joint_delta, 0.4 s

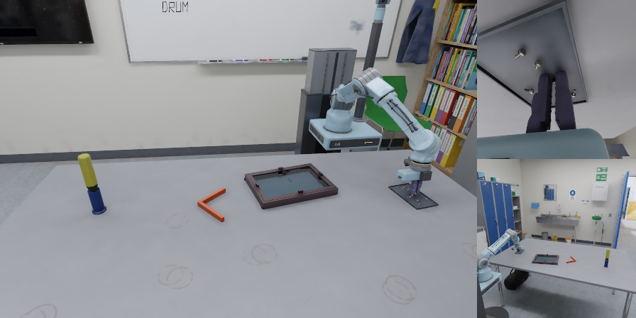R joints 17 60 37 77 -60 55 16, 712 27 777, 17 1 -98, -3 100 0, 6. Torso joints 431. Base. Camera 1537 -765 1414, -87 11 -48, 12 99 0

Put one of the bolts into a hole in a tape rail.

R496479479500478550418494 B500500500
